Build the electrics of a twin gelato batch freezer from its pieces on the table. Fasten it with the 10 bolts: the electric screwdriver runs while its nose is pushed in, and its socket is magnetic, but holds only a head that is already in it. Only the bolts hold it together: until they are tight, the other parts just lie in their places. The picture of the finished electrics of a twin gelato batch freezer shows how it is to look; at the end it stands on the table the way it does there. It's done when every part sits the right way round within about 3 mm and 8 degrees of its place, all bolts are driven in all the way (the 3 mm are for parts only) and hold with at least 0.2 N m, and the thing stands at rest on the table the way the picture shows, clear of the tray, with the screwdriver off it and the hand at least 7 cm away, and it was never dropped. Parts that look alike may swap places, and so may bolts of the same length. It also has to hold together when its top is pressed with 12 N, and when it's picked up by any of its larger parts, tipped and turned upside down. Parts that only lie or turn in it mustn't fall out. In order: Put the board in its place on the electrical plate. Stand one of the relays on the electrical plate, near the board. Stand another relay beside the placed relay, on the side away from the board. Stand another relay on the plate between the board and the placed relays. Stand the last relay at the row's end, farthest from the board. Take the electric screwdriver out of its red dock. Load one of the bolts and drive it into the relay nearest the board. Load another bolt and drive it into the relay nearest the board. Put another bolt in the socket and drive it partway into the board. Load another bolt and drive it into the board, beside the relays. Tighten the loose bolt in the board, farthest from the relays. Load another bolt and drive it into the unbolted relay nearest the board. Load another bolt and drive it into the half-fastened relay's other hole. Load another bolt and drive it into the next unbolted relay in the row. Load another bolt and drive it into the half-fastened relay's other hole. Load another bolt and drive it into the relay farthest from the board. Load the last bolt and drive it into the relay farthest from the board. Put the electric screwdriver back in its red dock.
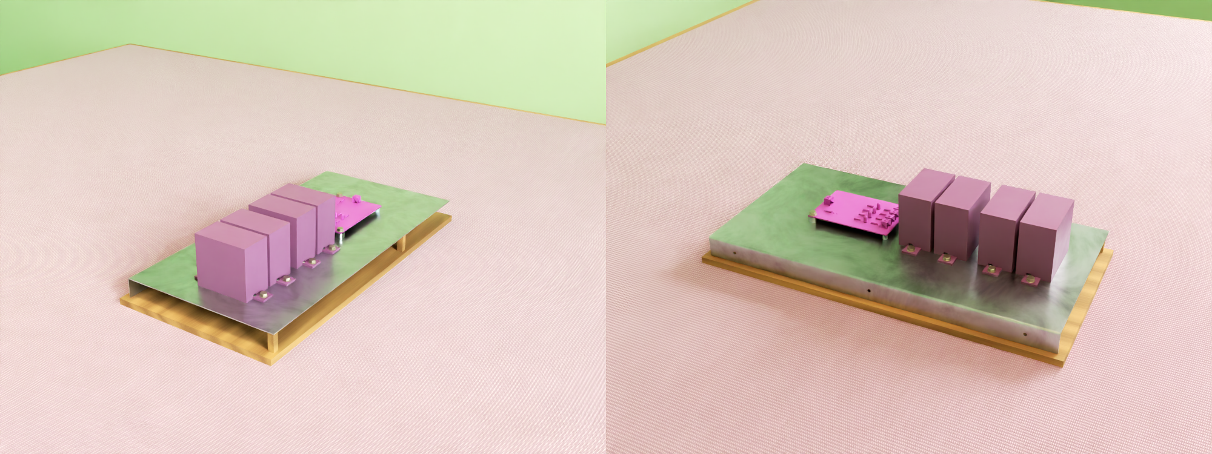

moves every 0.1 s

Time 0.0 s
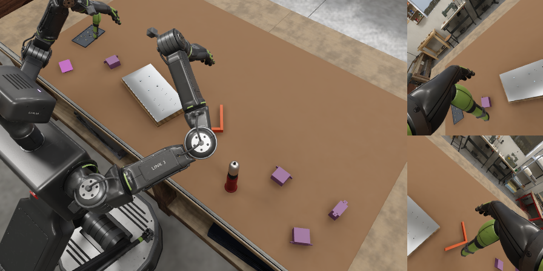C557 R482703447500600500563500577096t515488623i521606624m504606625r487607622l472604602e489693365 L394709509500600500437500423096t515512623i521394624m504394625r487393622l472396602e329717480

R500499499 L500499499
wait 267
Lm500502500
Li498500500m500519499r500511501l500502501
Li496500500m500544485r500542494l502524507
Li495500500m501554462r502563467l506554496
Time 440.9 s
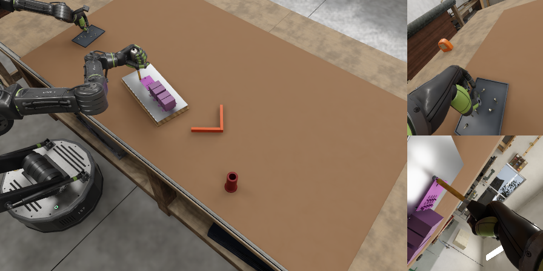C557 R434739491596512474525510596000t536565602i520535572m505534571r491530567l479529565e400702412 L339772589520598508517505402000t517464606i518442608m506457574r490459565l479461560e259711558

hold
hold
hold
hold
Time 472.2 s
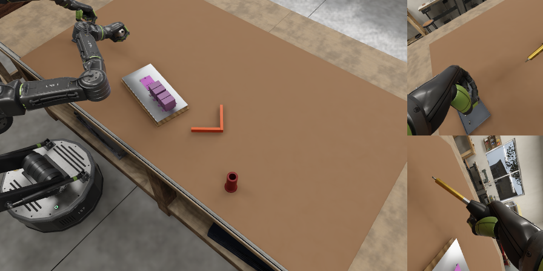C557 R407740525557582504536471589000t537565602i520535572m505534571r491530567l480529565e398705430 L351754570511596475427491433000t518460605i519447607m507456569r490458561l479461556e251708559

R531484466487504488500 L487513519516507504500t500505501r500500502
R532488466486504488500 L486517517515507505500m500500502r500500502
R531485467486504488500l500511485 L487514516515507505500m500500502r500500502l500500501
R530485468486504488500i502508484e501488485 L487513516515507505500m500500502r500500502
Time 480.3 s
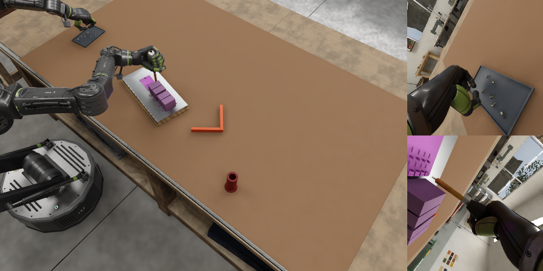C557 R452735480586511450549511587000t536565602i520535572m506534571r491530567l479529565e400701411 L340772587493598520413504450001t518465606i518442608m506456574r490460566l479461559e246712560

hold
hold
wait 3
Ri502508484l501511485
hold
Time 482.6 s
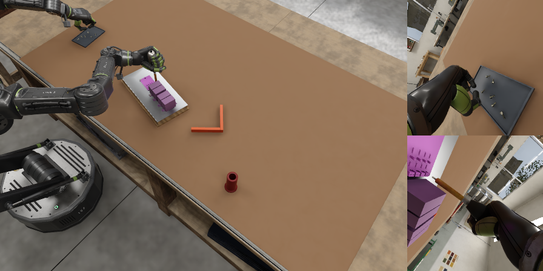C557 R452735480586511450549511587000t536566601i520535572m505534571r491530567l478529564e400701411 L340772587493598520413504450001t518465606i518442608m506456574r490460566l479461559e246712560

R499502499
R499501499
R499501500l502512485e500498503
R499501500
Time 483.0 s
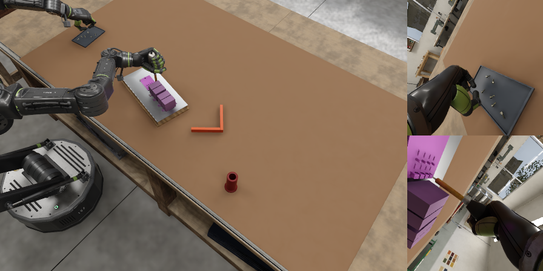C557 R452737480586511450549511587000t536566601i520535572m505534571r491530567l478529564e400701412 L340772587493598520413504450001t518465606i518442608m506456574r490460566l479461559e246712560

R498501500
R498501499
R498500500t497507496
R499500500
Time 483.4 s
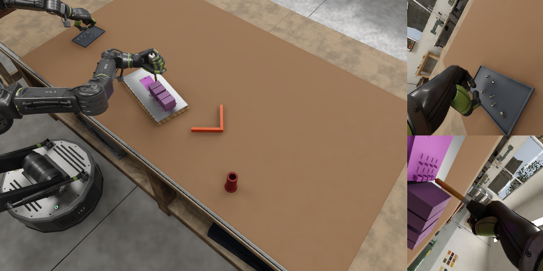C557 R452738480586511450549511587000t536565601i520535572m505534571r491530567l480529564e400702412 L340772587493598520413504450001t518465606i518442608m506456574r490460566l479461559e246712560

R499500500l500511485
R499501500
R499498500
hold
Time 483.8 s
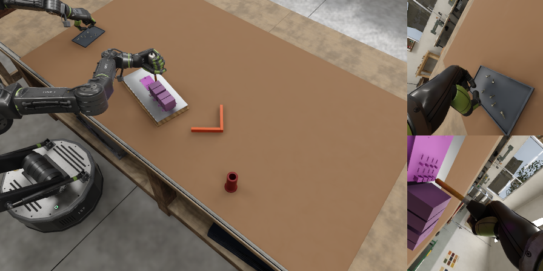C557 R452738480586512450549511587000t536565602i519535572m505534571r491530567l480529564e400702412 L340772588493598520413504450001t518465606i518442608m506456574r490460566l479461559e246712560

Rl500511485
Ri503508484
hold
Rr499510484l499511485
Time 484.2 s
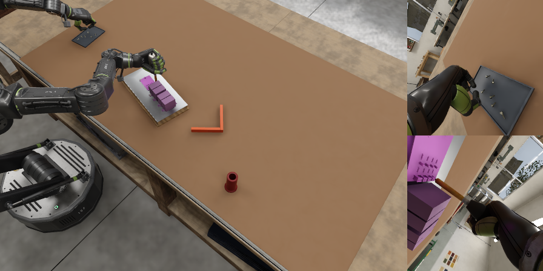C557 R452738480586512450549511587000t536565602i520535572m505534571r491530567l479529564e400702412 L340772587493598520413504450001t518465606i518442608m506456574r490460566l479461559e246712560

hold
Rl499511486
hold
hold
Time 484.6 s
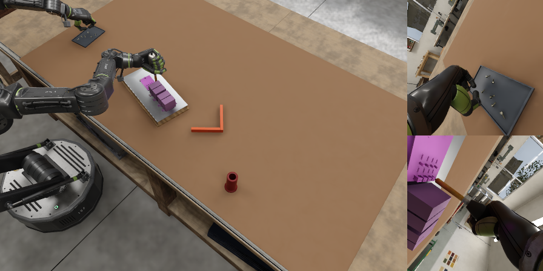C557 R452738480586512450549511587000t536565602i520535572m505534571r491530567l478529564e400702412 L340772587493598520413504450001t518465606i518442608m506456574r490460566l479461559e246712560

hold
hold
Rt498507496l501511486
hold
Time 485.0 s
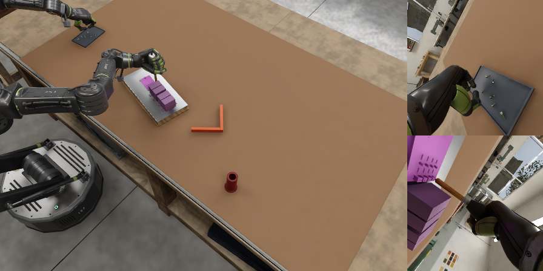C557 R452738480586511450549511587000t537565602i520535572m505534571r491530567l478529564e400702412 L340772588493598520413504450001t518465606i518442608m506456574r490460566l479461559e246712560

hold
hold
hold
hold
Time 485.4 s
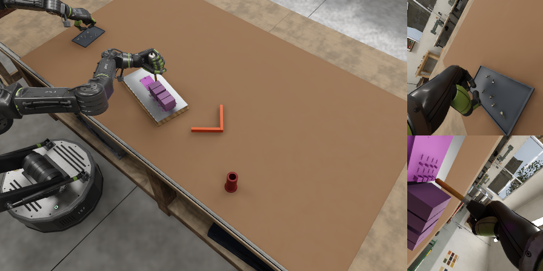C557 R452738480586511450549511587000t537565602i520535572m505534571r491530567l478529564e400702412 L340772588493598520413504450001t518465606i518442608m506456574r490460566l479461559e246712560

Ri502508483l501511485
hold
hold
hold
hold
hold
hold
hold
hold
Rt497507496
hold
hold
hold
hold
hold
hold
Ri502508484
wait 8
Rl502511485
hold
R499499500
R500499501
R500499502
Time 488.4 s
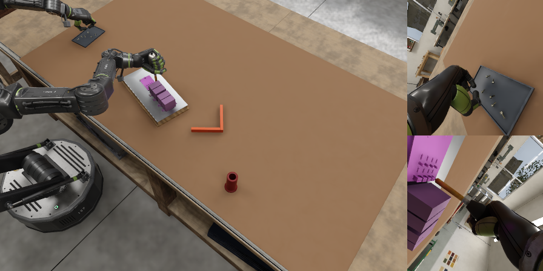C557 R452738480586512450549511587000t537565602i520535572m505534571r491530567l479529564e400702412 L339772587493598520413504450001t518465606i518442608m506456574r490460566l479461559e246712560

R500499502
R499498501
R498498500
R497498499
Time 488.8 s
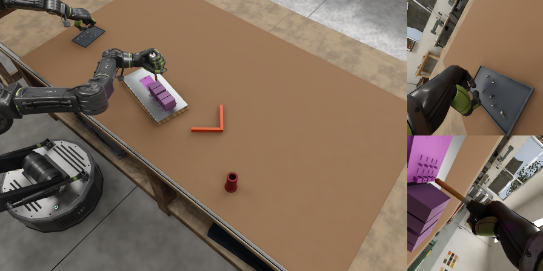C557 R452738481586512450548511587000t537565602i520535572m505534571r491530567l479529564e400702413 L340772587493598520413504450001t518465606i518442608m506456574r490460566l479461559e246712560

R498498498
hold
R500498499
R501498500m501508484
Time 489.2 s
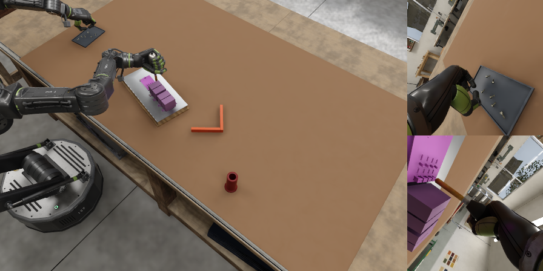C557 R452738480586512450549511587000t537565602i520535572m505534571r491530567l479529564e400702412 L340772587493598520413504450001t518465606i518442608m506456574r490460566l479461559e246712560

R500498501
R500498501l501511486
hold
hold
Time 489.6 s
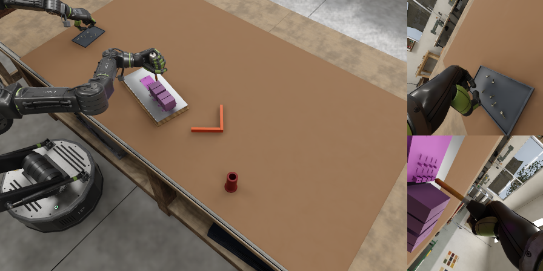C557 R453738481586512450548511587000t537565602i520535572m506534571r491530567l479529564e400702413 L340772587493598520413504450001t518465606i518442608m506456574r490460566l479461559e246712560

hold
hold
hold
hold
Rm500508485
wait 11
Rr500510484
hold
hold
Rl500511485
Rr499510484
Rt497508495
hold
Rm500508485
hold
hold
hold
hold
Rl501511485
hold
hold
hold
hold
hold
Rt497507496
hold
hold
hold
hold
hold
hold
hold
hold
Rl502511486
R499499500
R499500499
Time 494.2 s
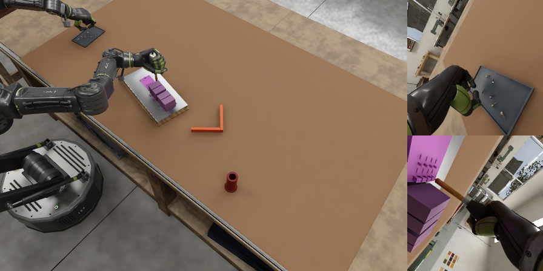C557 R453738481586512450548511587000t537565602i520535572m505534571r491530567l479529564e400702413 L340772587493598520413504450001t518465606i518442608m506456574r490460566l479461559e246712560

R499501499
R499503499
R499504499
R499504499
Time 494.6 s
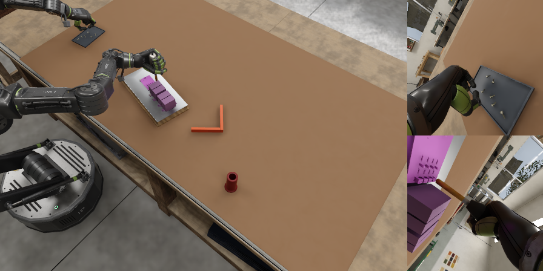C557 R452739480586512451548511587000t537565602i520535572m505534571r491530567l479529564e400702413 L339772587493598520413504450001t518465606i518442608m506456574r490460566l479461559e246712560

R499504499
hold
hold
R499504500
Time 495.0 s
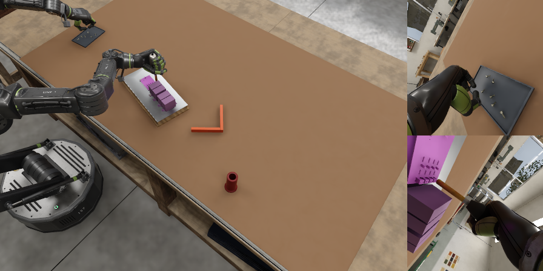C557 R452739480586513451548511587000t537565602i520535572m505534571r491530567l479529564e400702412 L339772587493598520413504450001t518465606i518442608m506456574r490460566l479461559e246712560

Rl501511486
hold
hold
hold
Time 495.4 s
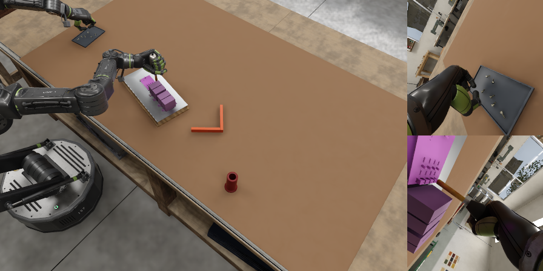C557 R452739480586513451548511587000t537565602i520535572m505534571r491530567l479529564e400702412 L339772587493598520413504450001t518465606i518442608m506456574r490460566l479461559e246712560

hold
R499503499
hold
Rr499510484
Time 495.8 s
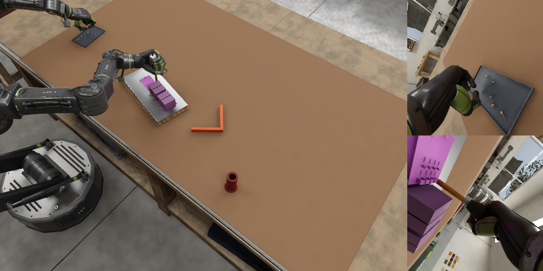C557 R452739480586513451548510587000t537565602i520535572m505534571r491530567l479529564e400702412 L339772587493598520413504450001t518465606i518442608m506456574r490460566l479461559e246712560

R499504500
hold
hold
hold
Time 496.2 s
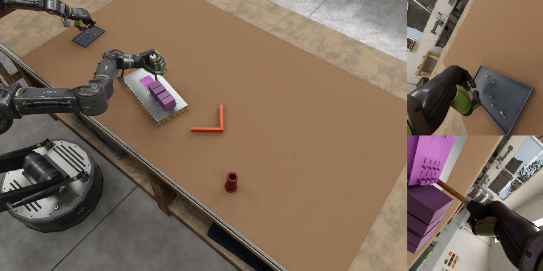C557 R452740480586513451548511587000t537565602i520535572m505534571r491530567l479529564e400703413 L339772587493598520413504450001t518465606i518442608m506456574r490460566l479461559e246712560

hold
hold
R499503499
hold
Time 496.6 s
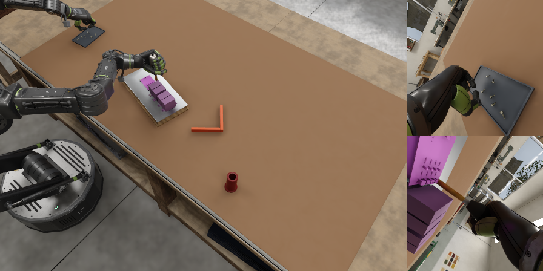C557 R452740480586513451548511587000t537565602i520535572m505534571r491530567l479529564e400703412 L339772587493598520413504450001t518465606i518442608m506456574r490460566l479461559e246712560

hold
hold
hold
hold
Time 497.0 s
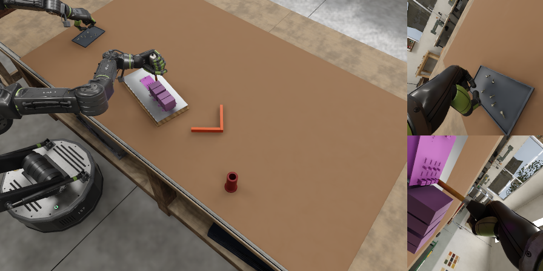C557 R452740480586513451548510587000t537565602i520535572m505534571r491530567l479529564e400703412 L339772587493598520413504450001t518465606i518442608m506456574r490460566l479461559e246712560

hold
hold
Rr499510485
hold
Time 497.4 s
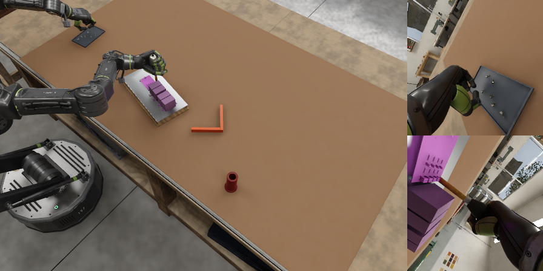C557 R453740480586512451548511587000t537567601i520536571m506535570r491530565l479529564e400703412 L339772587493598520413504450001t518465606i518442608m506456574r490460566l479461559e246712560

Ri501507484l500510486
Rt497505497
hold
Rt497504497
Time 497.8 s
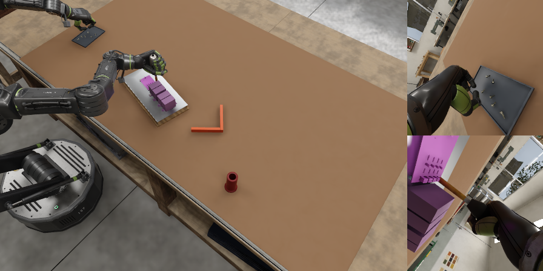C557 R453740480586512451548511587000t537567601i520536571m506535570r491530565l478529564e400703412 L339772587493598520413504450001t518465606i518442608m506456574r490460566l479461559e246712560

Rt497504498r498511487
hold
Rt497503498
Rt497503498
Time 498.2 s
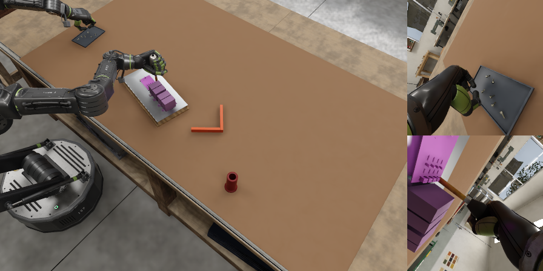C557 R453740480586512451548512587000t536567601i520536571m506535570r491530566l478529564e400703412 L339772587493598520413504450001t518465606i518442608m506456574r490460566l479461559e246712560

R498501502
R497499502t497503499
R497497502
R497492502t497502499
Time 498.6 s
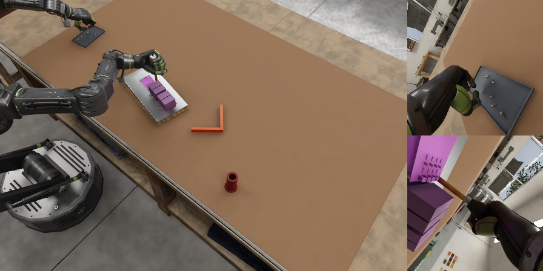C557 R453739480586512451548512587000t536566601i520536571m506535570r491531566l478529564e400702412 L340772587493598520413504450001t518465606i518442608m506456574r490460566l479461559e246712560

R498484502m499508485l501510486
R498475502i502507483
R498471500
R499473499
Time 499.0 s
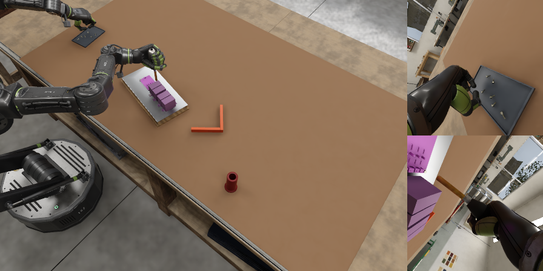C557 R452733481586511451548511587000t536566601i520536571m505535570r491530566l479529563e400700411 L340772588493598520413504450001t518465606i518442608m506456574r490460566l479461559e246712560

R500479499t498502499e499490499
R499486500m499508486
R498492501501500500500
Rt497502500
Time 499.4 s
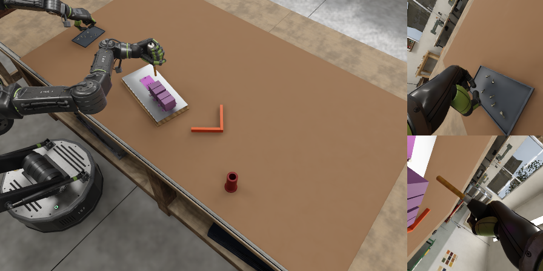C557 R453725481586511450549510587000t537566601i520536571m505534570r491530566l479529563e400697410 L340772588493598520413504450001t518465606i518442608m506456574r490460566l479461559e246712560

hold
hold
hold
Rm500508486
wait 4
R496495501500499501500t498502498i501507483
R491491503500497501500
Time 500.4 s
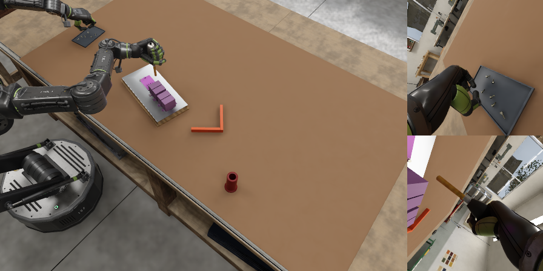C557 R452725481586511451548510587000t537565602i520536571m506534570r491530566l479529563e400697410 L340772587493598520413504450001t518465606i518442608m506456574r490460566l479461559e246712560

R482488508501494500500m499508487
R473487513501490500500
R467492516500488500500i501507484l500511486
R465500518500487500500
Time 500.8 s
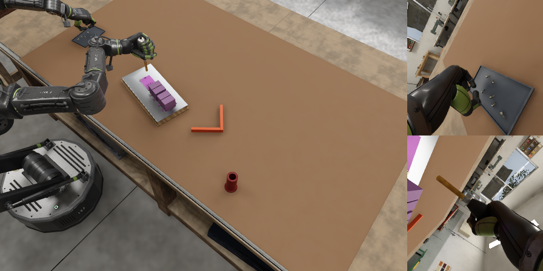C557 R442721486592511463536510593000t537565601i520536570m505534570r491530566l479529563e400696409 L340772587493598520413504450001t518465606i518442608m506456574r490460566l479461559e246712560

R471511515500489500500e501501505
R480518509500493500500
R490522504501496501500
R496523501
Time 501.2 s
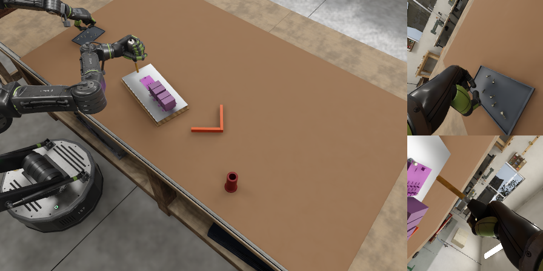C557 R434729491596511474525510596000t537565601i520536570m505534570r491530566l479529563e400698411 L339772588493598520413504450001t518465606i518442608m506456574r490460566l479461559e246711560

R499516500
R499511500500500500500t497502500
R499505499
R499500499
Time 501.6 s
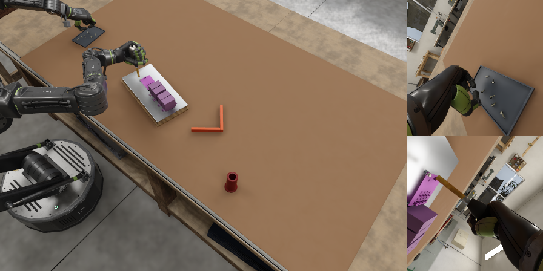C557 R434735492596511475524510596000t536565601i520536570m505534570r491530566l479529563e400701412 L340772587493598520413504450001t518465606i518442608m506456574r490460566l479461559e246711560

hold
R499498500
hold
Rt498503499
hold
hold
hold
hold
Rt497504498r499510485
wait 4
Rm500509488
Rr498510486l501511487
Rt498504497
hold
hold
hold
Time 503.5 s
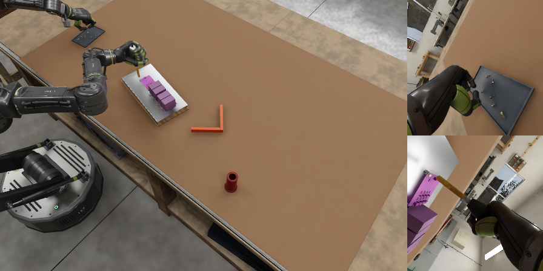C557 R434735492596511475524510596000t536566601i520536571m505535570r491530566l479529564e400701412 L340772588493598520413504450001t518465606i518442608m506456574r490460566l479461559e246711560

hold
Rl500511487
Rm499508487
Rt498503499
hold
hold
hold
hold
hold
Ri501507485
hold
hold
Rt497503498
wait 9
R499499499l500510486
Rt498502499
R500500498
R500501498
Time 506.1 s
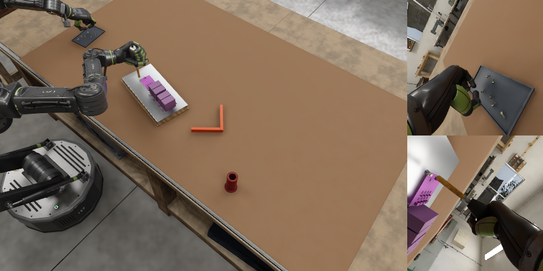C557 R434735491596511475524510596000t536565601i520536571m505535570r491530566l478529563e400701411 L340772588493598520413504450001t518465606i518442608m506456574r490460566l479461559e246711560

R500502498
R500502498
R500502498
R499502498i502508485r499510487
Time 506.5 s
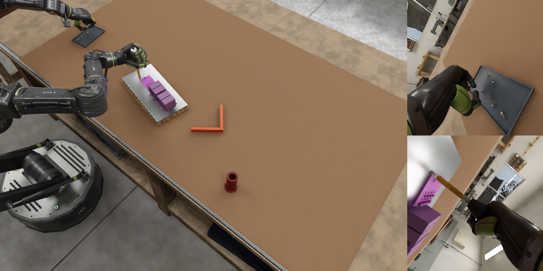C557 R435737490596511474524510596000t536565601i520536570m505535570r491530566l478529563e400702411 L340772588493598520413504450001t518465606i518442608m506456574r490460566l479461559e246711560

R499501499
R499501499
R499501499l500511487
R499501500
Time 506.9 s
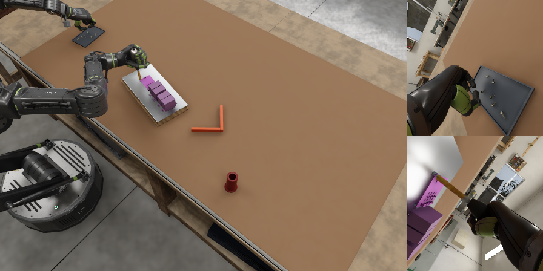C557 R435738490596511475524510596000t536565601i520536571m505535570r491530566l478529563e400702411 L339772588493598520413504450001t518465606i518442608m506456574r490460566l479461559e246711560

R499501500
R499502500
R499503499t498503499
R499504499
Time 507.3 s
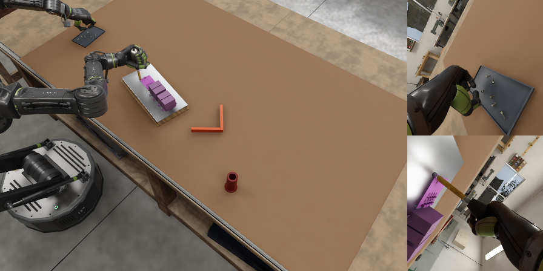C557 R435739490596512475524509597000t537565602i520536571m505535570r491530566l478529563e400702411 L339772587493598520413504450001t518465606i518442608m506456574r490460566l479461559e246711560

R499504499
R500504499
R500504498m500508486
Ri501507485
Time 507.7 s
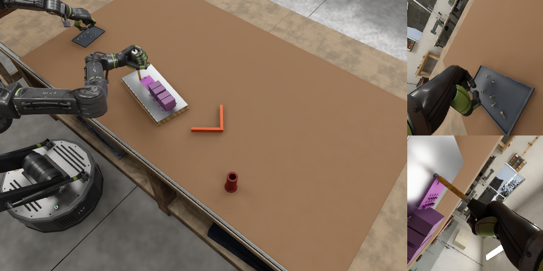C557 R435739490596512475524509597000t537565602i520536570m505535570r491530566l478529563e400703410 L339772588493598520413504450001t518465606i518442608m506456574r490460566l479461559e246711560

R499503498r498510486
hold
R500503499
hold
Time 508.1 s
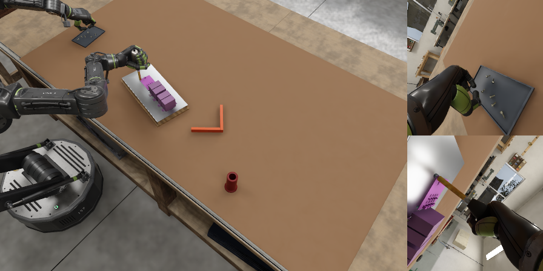C557 R435740490596512475524509597000t537565602i520536570m506535570r491530566l478529563e400703410 L339772588493598520413504450001t518465606i518442608m506456574r490460566l479461559e246711560

Rm499508487
hold
R499503499l501511486
hold
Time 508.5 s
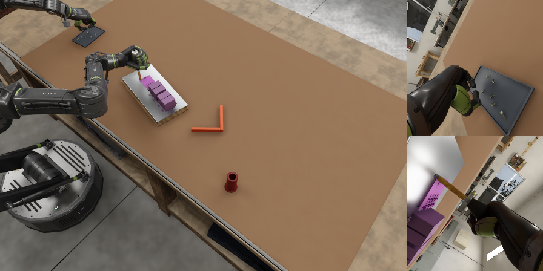C557 R435740490596512475524509597000t537565602i520536570m505535570r491530566l479529563e400703410 L339772588493598520413504450001t518465606i518442608m506456574r490460566l479461559e246711560

Rt497504498
hold
hold
hold
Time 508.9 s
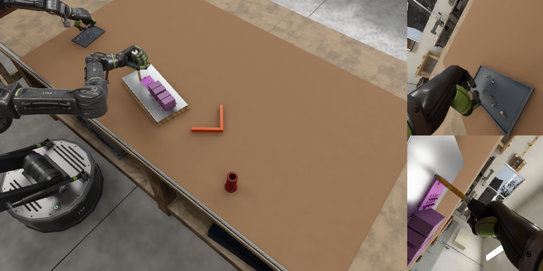C557 R435740490596512475524509597000t536565602i520536570m505535570r491530566l479529563e400703410 L339772588493598520413504450001t518465606i518442608m506456574r490460566l479461559e246711560

hold
hold
hold
hold
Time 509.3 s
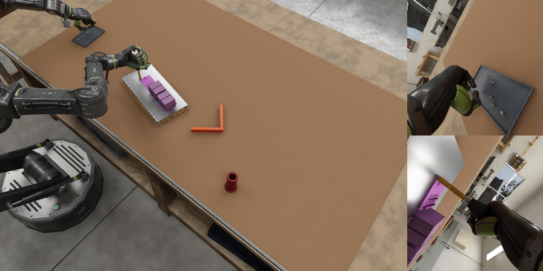C557 R435740490596512475524509597000t536565602i520536570m505535570r491530566l479529563e400703411 L339772588493598520413504450001t518465606i518442608m506456574r490460566l479461559e246711560

Rl500511487
hold
hold
hold
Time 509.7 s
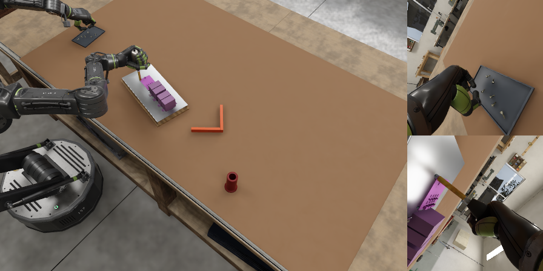C557 R435740490596512475524509597000t536565602i520536570m505535570r491530566l478529563e400703411 L339772588493598520413504450001t518465606i518442608m506456574r490460566l479461559e246711560

hold
hold
hold
hold
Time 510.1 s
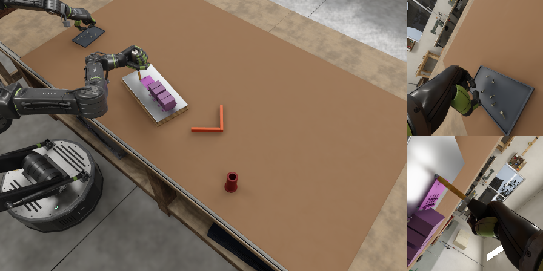C557 R435740490596512475524509597000t536565602i520536570m505535570r491530566l478529563e400703411 L339772588493598520413504450001t518465606i518442608m506456574r490460566l479461559e246711560

Rm500508488
Rr499510486
hold
hold
